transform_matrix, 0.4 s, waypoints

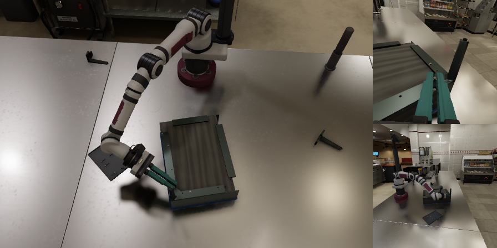R 575 -46 99, 39 86 -33, 92 -40 4, 6. Camera 981 36 1108, -54 -5 -84, -8 100 0
matrix: 0.095 0.916 0.389 0.575 0.324 -0.398 0.858 -0.046 0.941 0.044 -0.335 0.099; gripper: 0.006

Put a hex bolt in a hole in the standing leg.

matrix: 0.095 0.916 0.390 0.576 0.326 -0.399 0.857 -0.046 0.941 0.045 -0.336 0.097; gripper: 0.021
